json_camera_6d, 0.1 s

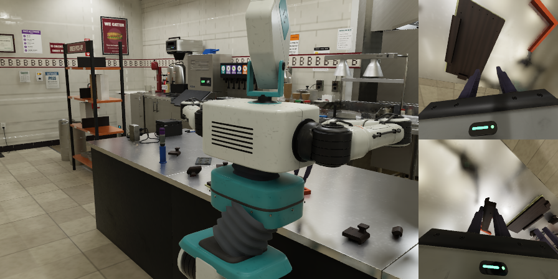R 371 166 1460, -12 83 55, -85 -37 38, 27. L 178 103 1692, -3 100 7, 88 6 -48, 48. Base. Camera 588, 0 -98 -20
{"right": {"position": [0.371, 0.166, 1.460], "rotation": [-0.520, 0.417, -0.746, -0.846, -0.375, 0.380], "gripper": 0.027}, "left": {"position": [0.178, 0.103, 1.692], "rotation": [0.478, -0.048, 0.877, 0.878, 0.056, -0.476], "gripper": 0.048}, "base": [0.000, 0.000, 0.000]}

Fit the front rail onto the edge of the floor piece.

{"right": {"position": [0.335, 0.147, 1.470], "rotation": [-0.397, 0.394, -0.829, -0.873, -0.441, 0.209], "gripper": 0.017}, "left": {"position": [0.206, 0.090, 1.655], "rotation": [0.326, -0.018, 0.945, 0.945, 0.026, -0.325], "gripper": 0.048}, "base": [0.000, 0.000, 0.000]}
